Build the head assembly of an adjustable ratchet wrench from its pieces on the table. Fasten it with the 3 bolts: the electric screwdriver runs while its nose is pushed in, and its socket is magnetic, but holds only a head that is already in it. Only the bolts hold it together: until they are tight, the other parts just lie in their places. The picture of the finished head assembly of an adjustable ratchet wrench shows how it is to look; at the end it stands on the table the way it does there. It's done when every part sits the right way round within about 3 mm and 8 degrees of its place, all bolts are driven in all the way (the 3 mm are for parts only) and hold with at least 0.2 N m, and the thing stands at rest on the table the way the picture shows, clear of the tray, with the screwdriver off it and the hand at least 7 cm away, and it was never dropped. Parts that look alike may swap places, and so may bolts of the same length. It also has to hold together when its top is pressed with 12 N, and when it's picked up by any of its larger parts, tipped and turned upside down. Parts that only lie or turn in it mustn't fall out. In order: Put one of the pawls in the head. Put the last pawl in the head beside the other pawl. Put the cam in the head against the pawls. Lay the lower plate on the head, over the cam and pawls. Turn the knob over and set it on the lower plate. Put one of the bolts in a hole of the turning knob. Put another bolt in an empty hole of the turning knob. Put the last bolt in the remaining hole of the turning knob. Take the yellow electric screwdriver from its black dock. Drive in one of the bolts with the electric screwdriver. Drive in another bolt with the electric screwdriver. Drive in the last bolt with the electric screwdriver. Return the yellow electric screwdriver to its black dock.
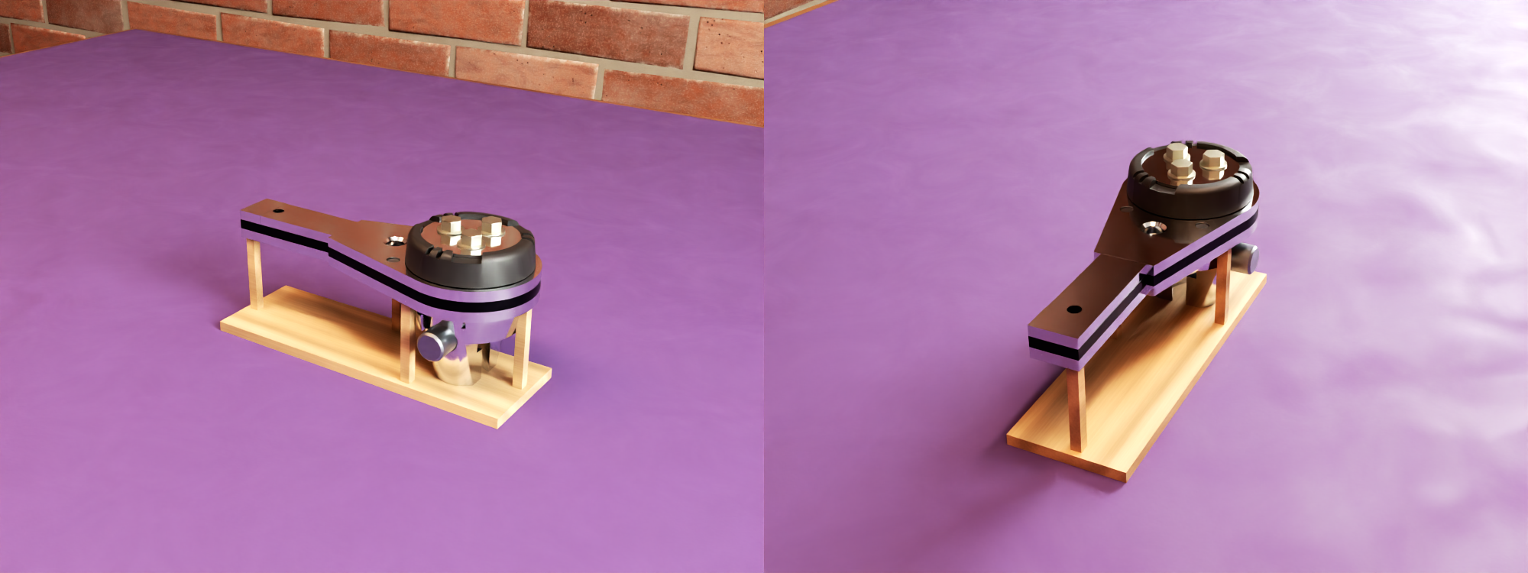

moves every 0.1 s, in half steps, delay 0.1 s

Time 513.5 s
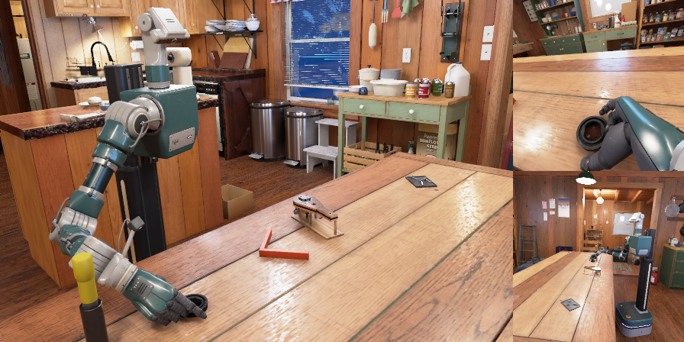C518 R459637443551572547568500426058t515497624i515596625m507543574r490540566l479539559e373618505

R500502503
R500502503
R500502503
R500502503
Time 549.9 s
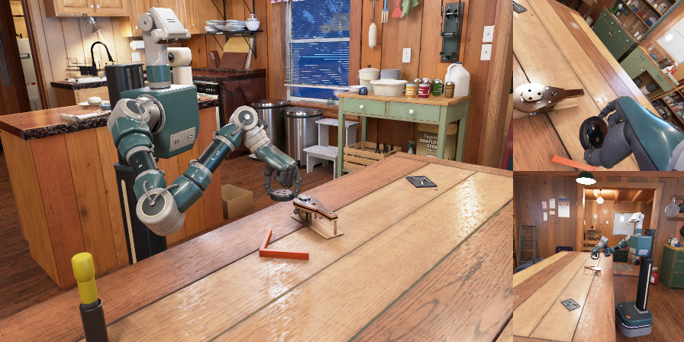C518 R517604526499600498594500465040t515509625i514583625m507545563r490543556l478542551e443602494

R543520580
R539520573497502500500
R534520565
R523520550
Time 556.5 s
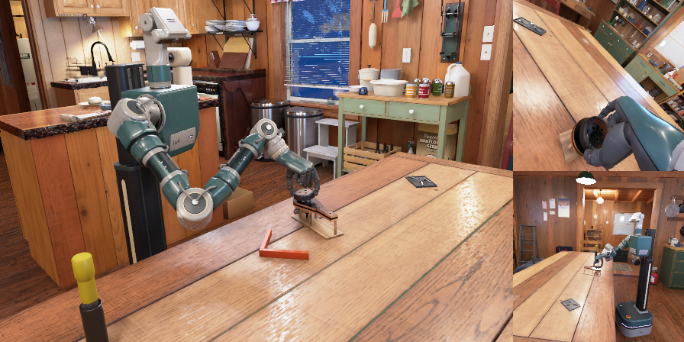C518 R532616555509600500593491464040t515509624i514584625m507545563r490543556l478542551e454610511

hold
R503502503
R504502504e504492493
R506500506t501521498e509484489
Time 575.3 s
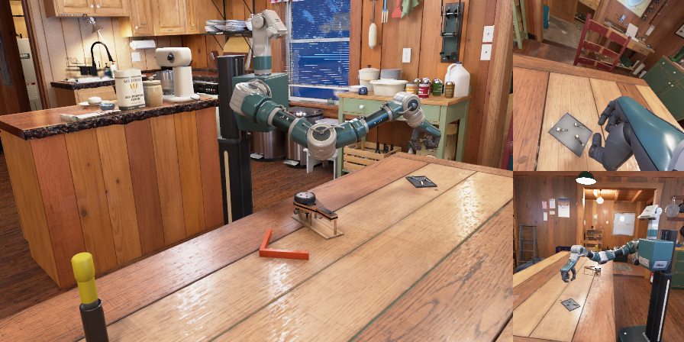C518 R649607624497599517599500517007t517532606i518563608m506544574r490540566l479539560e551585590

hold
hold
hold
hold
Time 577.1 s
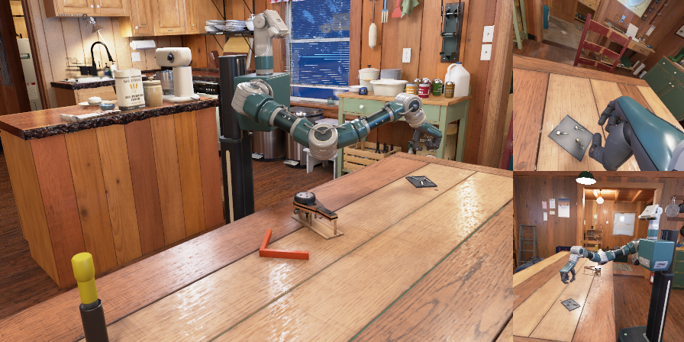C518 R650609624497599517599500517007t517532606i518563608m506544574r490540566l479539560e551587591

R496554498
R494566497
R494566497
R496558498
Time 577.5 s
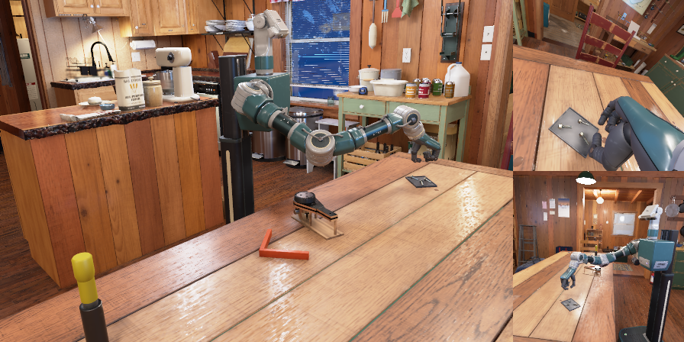C518 R649622623497599517599500517007t517532606i518563608m506544574r490540566l479539560e548593592

R497542500
R500526500
R501512501
R500504503
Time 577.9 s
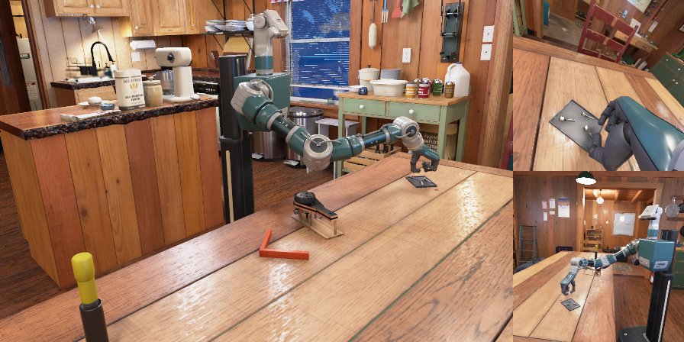C518 R649629623497599517599500517007t517532606i518563608m506544574r490540566l479539560e547596593

hold
hold
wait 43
R499500501500502500500
R496498498500506500500t500503499i500498499m500500499r500500499l500500499
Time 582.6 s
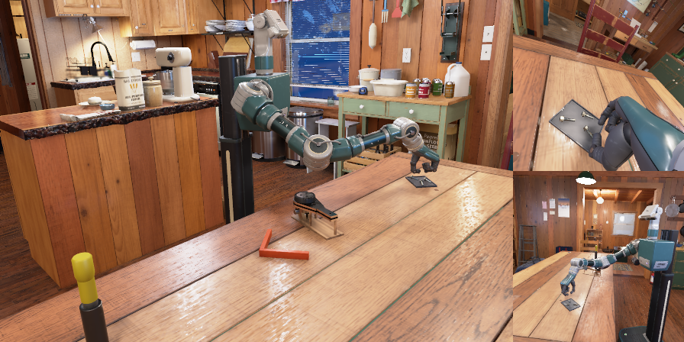C518 R649629623498599517599500516007t517532606i518563608m506544574r490540566l479539560e547596593

R490498493500510500500t501505498i501495498m500500497r500500497l500500497
R485496484500520500500t501505498i501495498
R481496477500532500500t500498501i500501501m500500501r500500502l500500501
R475496468500542500500r500500502l500500502
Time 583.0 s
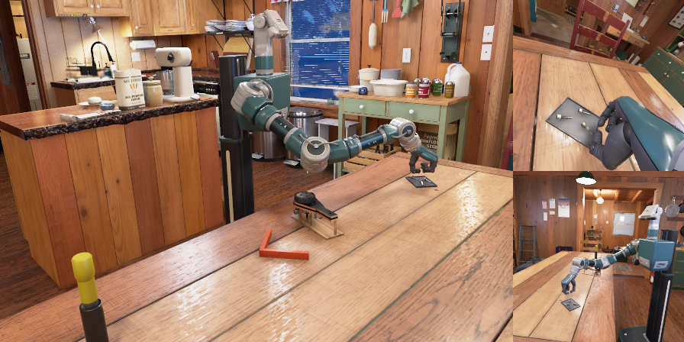C518 R646628619500598517600499501000t518536605i519559606m506543572r490540564l479539557e543598590

R471496461500550500500
R469498458500556500500m500500501r500500501
R464498459500558500500e475512485
R463496458499558501500
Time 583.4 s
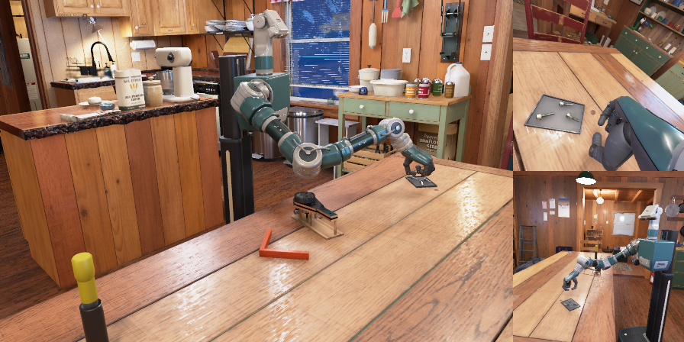C518 R640628610507598516593499462005t518532606i518562608m506543574r490540566l479539559e536602587

R463496455499556501500
R464498457500556500500
R464498457500558500500
R464498459500558503500
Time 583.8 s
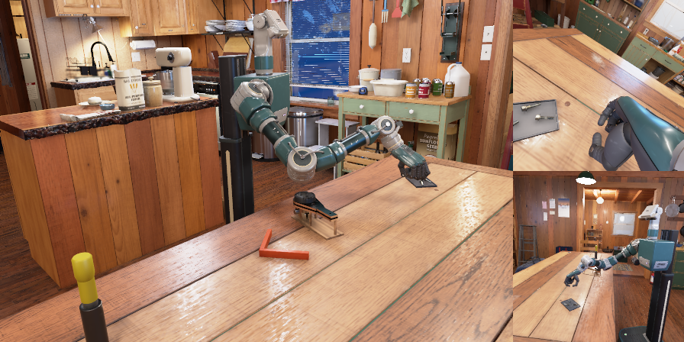C518 R632627600514598512568499427006t518532606i518562608m506543574r490540566l479539559e532605586

R466498461500558503500
R466500461499558501500
R463500461499556501500
R464500459500556503500e507500507
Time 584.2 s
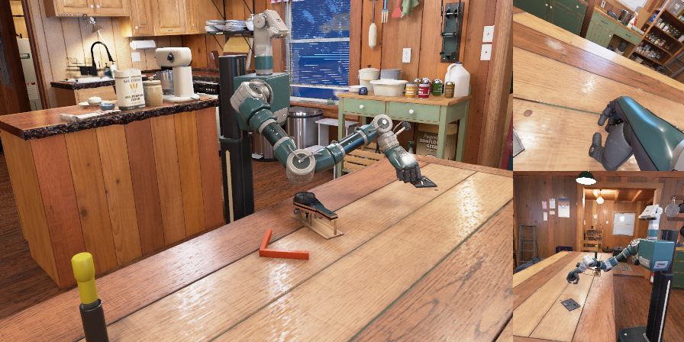C518 R625627590517598505532500405006t518532606i518562608m506543574r490540566l479539559e532607588

R464498459500558503500
R466496458499558501500
R467496460499554501500e511492500
R475496468500544500500e509460469
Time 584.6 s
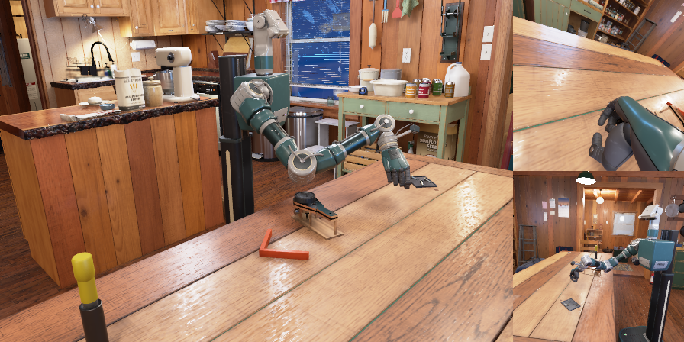C518 R617627581518598498490500400006t518532606i518562608m506543574r490540566l479539559e534606589

R481496477500534500500e509416434
R482496478500530503500e509406434
R478496477501532501500e510416452
R472496471501542501500e511416462
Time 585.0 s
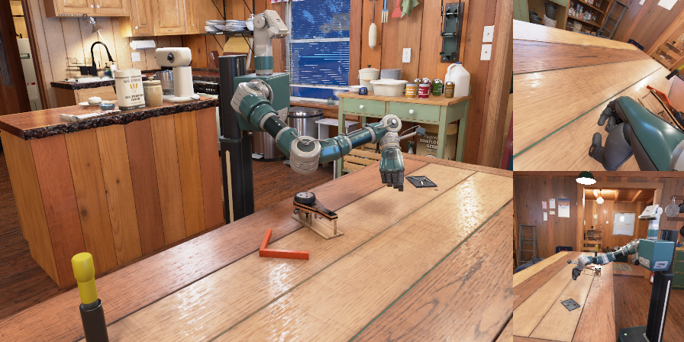C518 R613626575517598494466500406006t518532606i518562608m506543574r490540566l479539559e535589577

R467494462501552501500e512414469
R466496455501556501500e510426479
R467496457500558500500e510440488
R467496457500556500500e510452493
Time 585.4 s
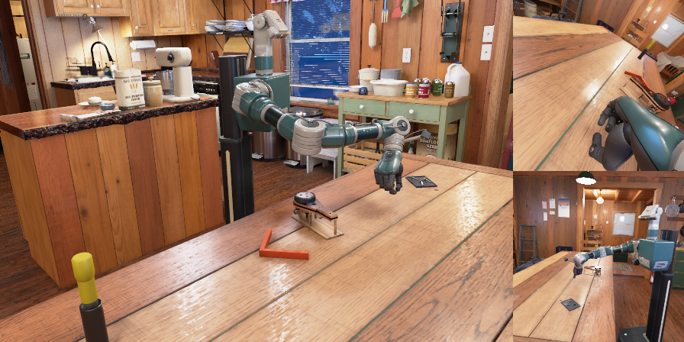C518 R606626566513598488432500427006t518532606i518562608m506543574r490540566l479539559e538573572

R469494458500552500500e507462496
R473494465500546500500e504470499
R477496475501536501500e504480499
R483498485501524501500
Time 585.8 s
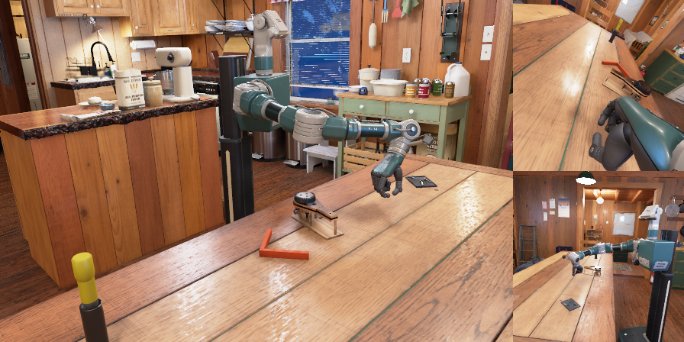C518 R600625558508598484411500454006t518532606i518562608m506543574r490540566l479539559e538566571

R490498493500514500500e503492503
R496496498
R497498503500502500500
hold
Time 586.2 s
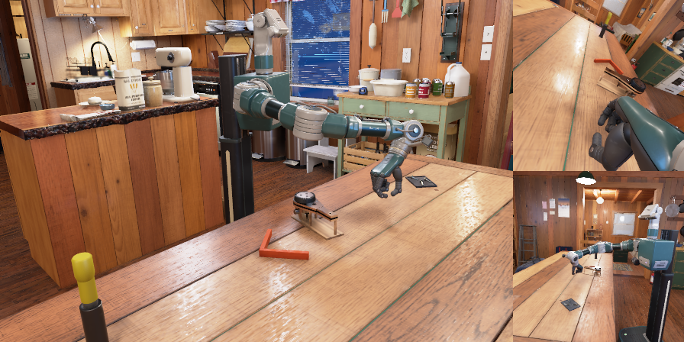C518 R598625556507598484408500460006t518532606i518562608m506543574r490540566l479539559e538565571

hold
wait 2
B501503500
B502511500
B504521500
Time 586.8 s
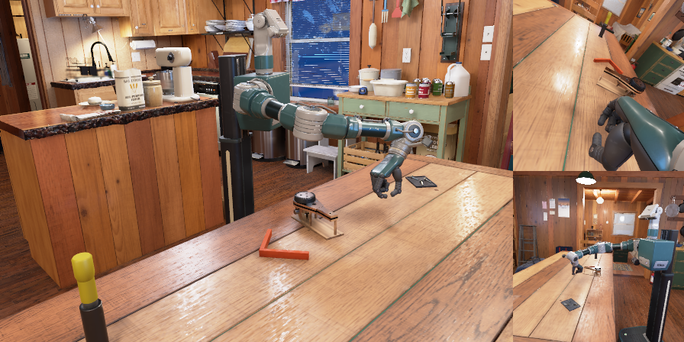C518 R599625557507599484408500460006t518532606i518562608m506543574r490540566l479539559e539565572

B505531500
B507540500
B509548500
B510555499
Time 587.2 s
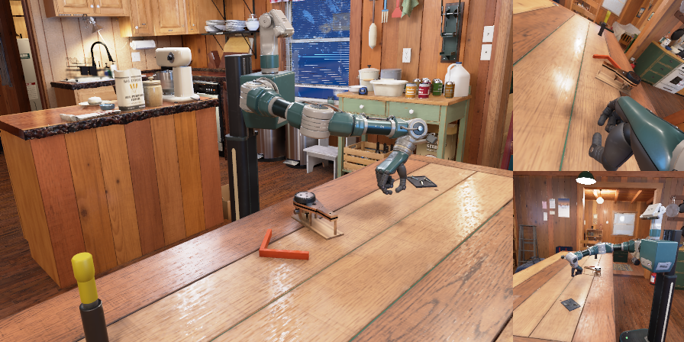C518 R608625568507599484408500460006t518532606i518562608m506543574r490540566l479539559e550565585

B511560499
B512564500
B512566500
B512568500
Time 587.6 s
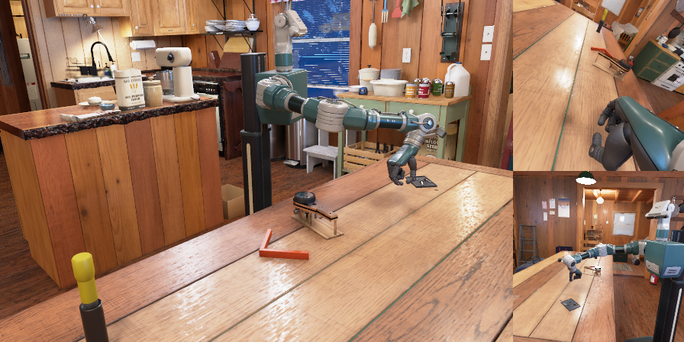C518 R624625590507598484408500460006t518532606i518562608m506543574r490540566l479539559e566565607

B512567499
B512565499
B512561500
B511557500
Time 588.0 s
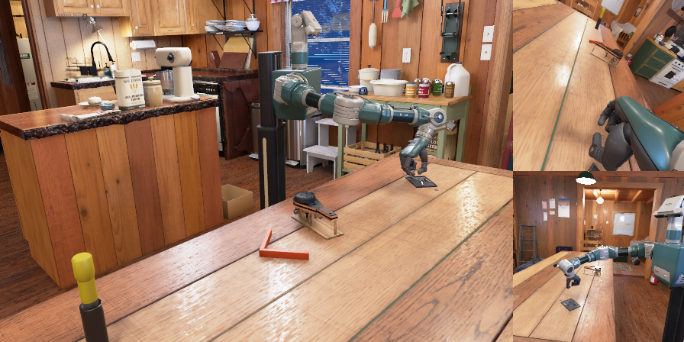C518 R642625612507598484408500461006t518532606i518562608m506543574r490540566l479539559e584565630

B509551500
B508544499
B506535500
B505525500
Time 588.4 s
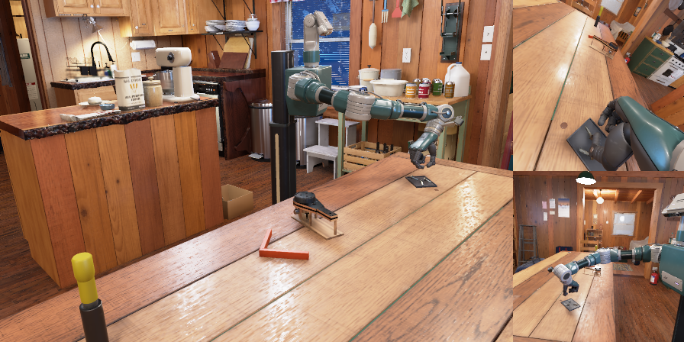C518 R655625629507598484408500461006t518532606i518562608m506543574r490540566l479539559e595565645

B503516500
hold
hold
hold
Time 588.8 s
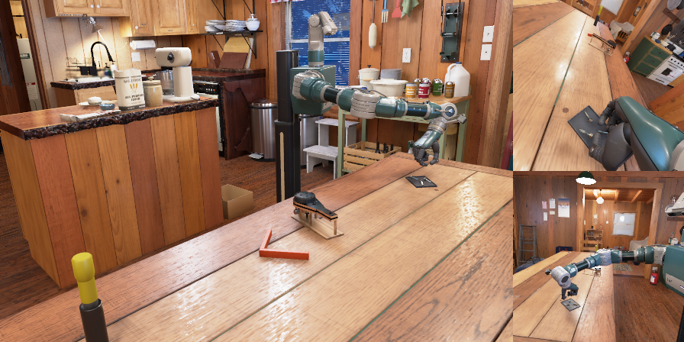C518 R659625634507598484408500461006t518532606i518562608m506543574r490540566l479539559e598565648

hold
hold
hold
hold
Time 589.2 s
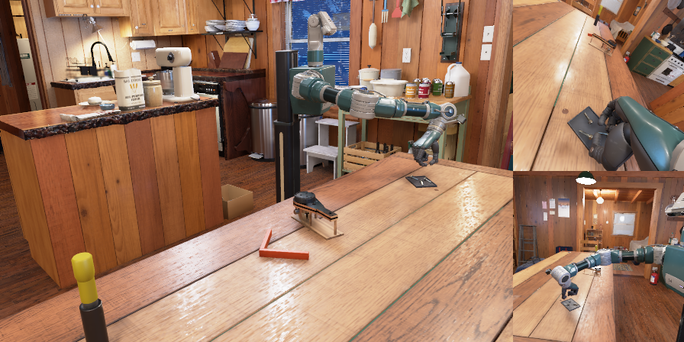C518 R658625634507599484408500461006t518532606i518562608m506543574r490540566l479539559e598565648

hold
hold
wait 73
R496500504500498500500
R491504508500496500500
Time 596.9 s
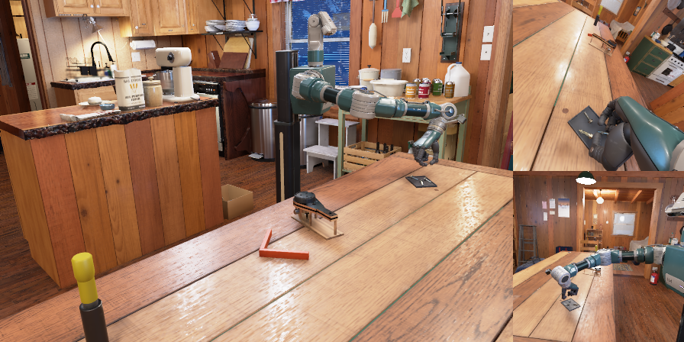C518 R658625634507599484408500461006t518532606i518562608m506543574r490540566l479539559e598565648

R484514515500490500500
R472524526500482500500
R464532532500478500500
R462534533499476499500
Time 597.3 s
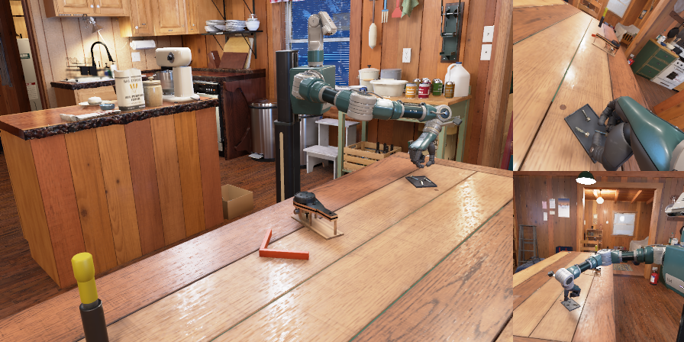C518 R654629638508599485412500452006t518532606i518562608m506543574r490540566l479539559e592568645

R470530529500478500500
R477520522500486500500
R485512514500492500500
hold
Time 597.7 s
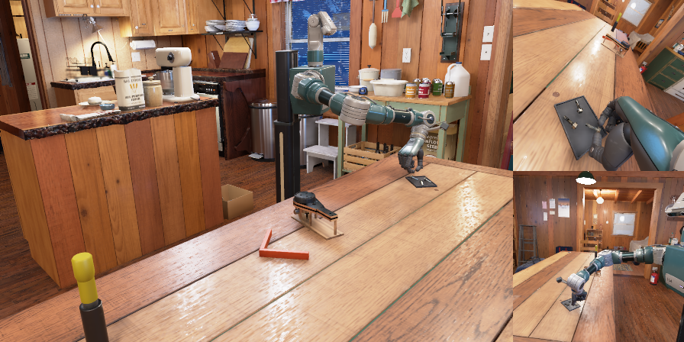C518 R648635643511598486420500440006t518532606i518562608m506543574r490540566l479539559e587570643

hold
R500498503
hold
hold
hold
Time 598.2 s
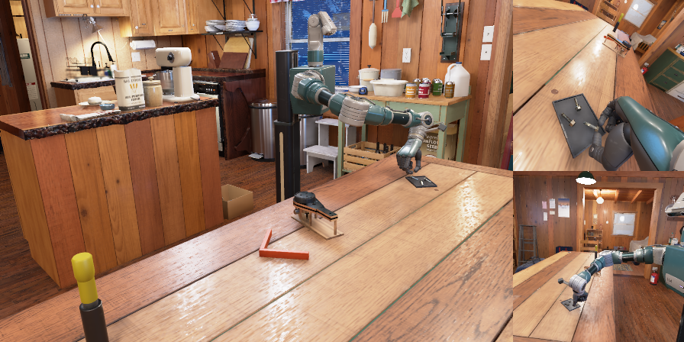C518 R648635643511598486420500440006t518532606i518562608m506543574r490540566l479539559e587570643

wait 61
R497500500
R499502499
R499506496
R502506496
R502508496499502501500
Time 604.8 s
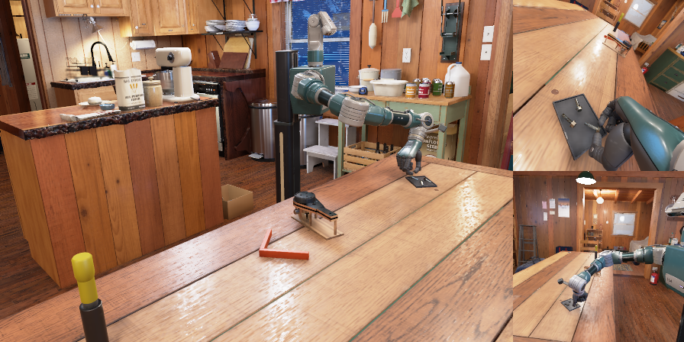C518 R648637642511598486420500440006t518532606i518562608m506543574r490540566l479539559e587571643

R500508497
R497506497500502500500
R496506496
R496506496
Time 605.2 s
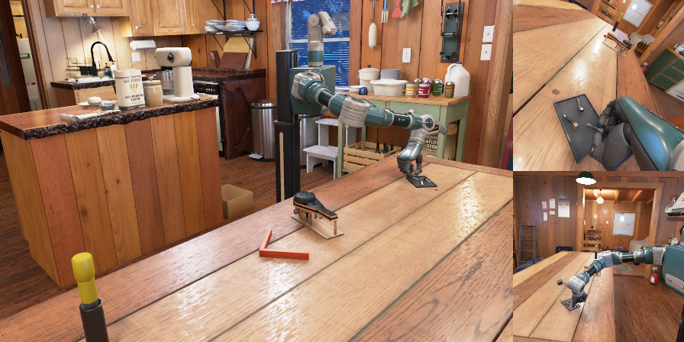C518 R648638641510598486419500441006t518532606i518562608m506543574r490540566l479539559e587571643

R497506497
R497504497
hold
R499500501
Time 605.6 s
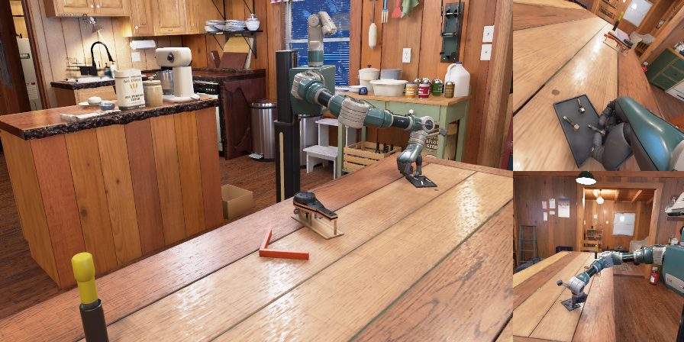C518 R648640639510598486419500441006t518532606i518562608m506543574r490540566l479539559e587572643

R500502503
R500504503
R500504503e504496502
R500502503
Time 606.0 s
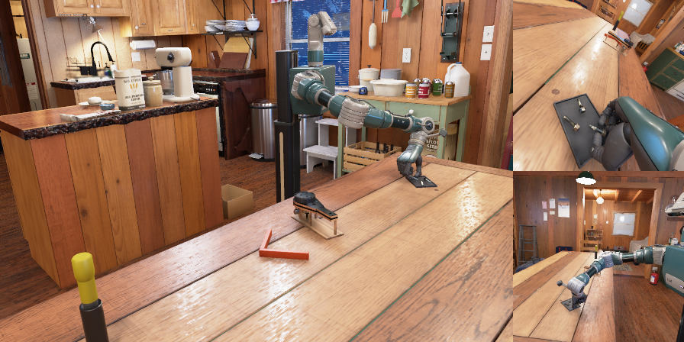C518 R648640640510598486419500441005t518532606i518562607m506543574r490540566l479539559e587572643

R500502503
R498504504
R500498503
Ri499500501
hold
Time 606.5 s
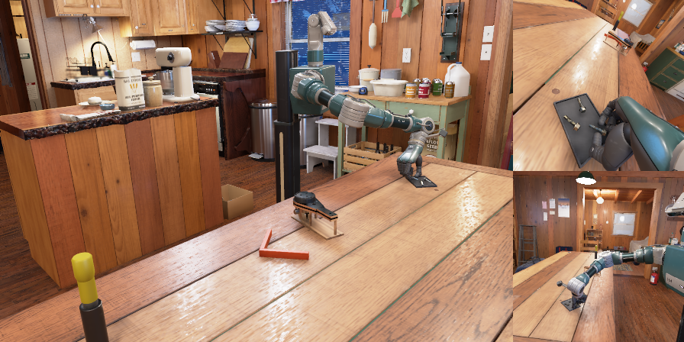C518 R648640640510598486419500441006t518532606i518562608m506543574r490540566l479539559e588571643

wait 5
R497500503t500504500i501495500
R497502503t500505500
Ri501495500
R500502503i500495500
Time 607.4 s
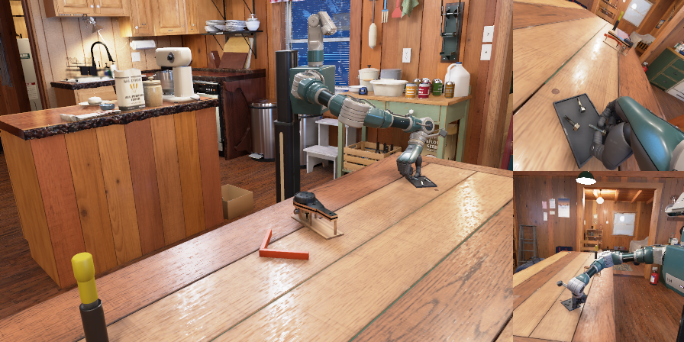C518 R647640640510598486419500441000t518536606i519558608m506543574r490540566l479539559e587572643

Ri500495500
Rt500501500i501495499
Rt500502500i500498499
Rt500499499i500498499
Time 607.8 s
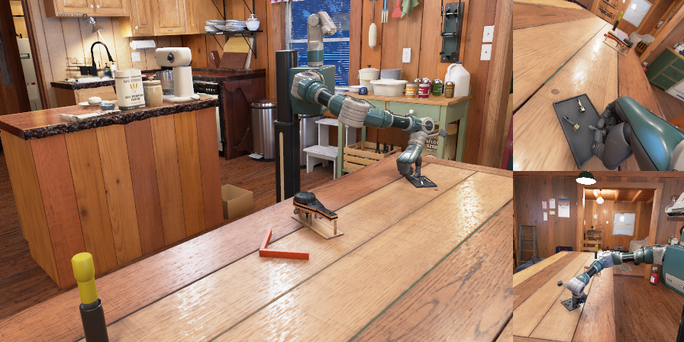C518 R648640640510598486419500441000t518537607i519554608m506543574r490540566l479539559e587572643

Rt500502498i500497498m500500498r500500498l500500499
Rt501504497i501495497m500500497r500500497l500500497
Rm500500497l501500497
Rt501505498m500500497r500500497
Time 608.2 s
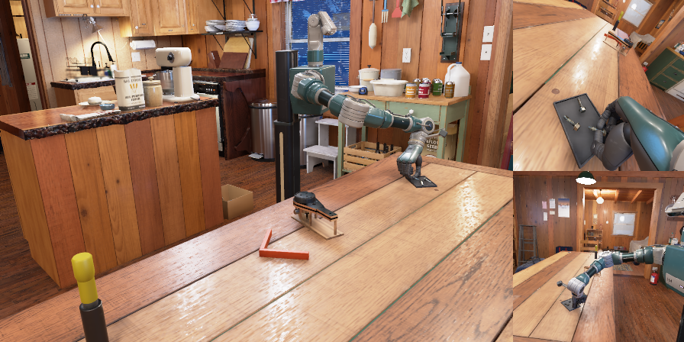C518 R648641640510598486419500441000t518537605i519553607m507543571r490540564l479539557e587572643

Ri501496499m500500497r500500497l501501498
Rm500500497l500500498
Rm500500497r500500497l500500498
Rm500500497l500500498
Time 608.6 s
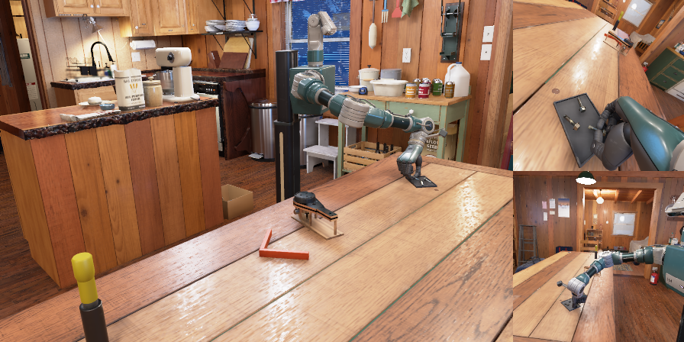C518 R648641640510598486419500441000t518538606i520553607m507544568r491540560l479540555e587572643

Rm500500497r500500497l500501498
Rm500500497l500501498
Rr499501498l500501498
Rm500501498
Rl500501499
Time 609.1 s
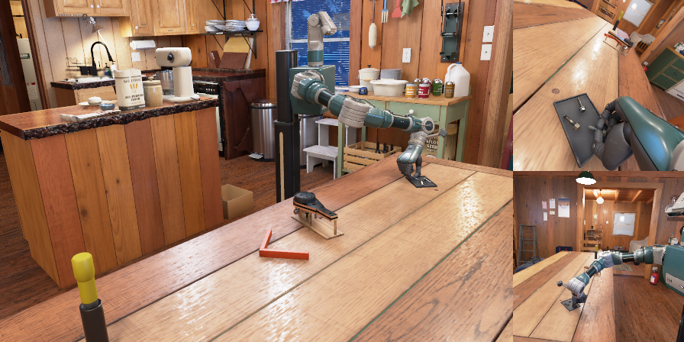C518 R648641640510598486419500441000t518538606i520553608m507544563r490541557l479541551e587572643

Rm500501499r500502499
hold
hold
Rr500501499
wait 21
Rt501505497
hold
hold
hold
R500498503
R500492503
R497482500501498501500
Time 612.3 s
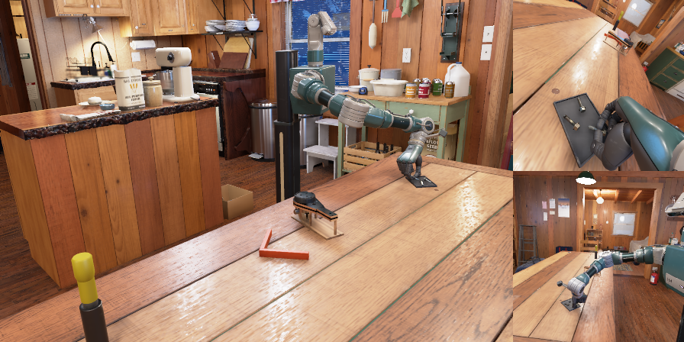C518 R648640640510598486419500441000t518538605i520553608m507545563r490543556l478542551e587571643

R493470496501494501500i500496498
R486460485504486504500
R479454478510478507500
R470456468511468512500
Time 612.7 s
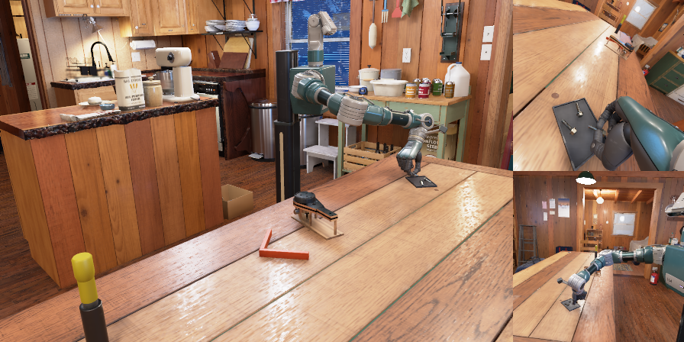C518 R646634638509599489424500435000t518538605i519553608m507545563r490543556l478542551e583567640

R464460459514460515500
R462464454514456517500
R460464452514454520500e447464479
R460462452511452523500
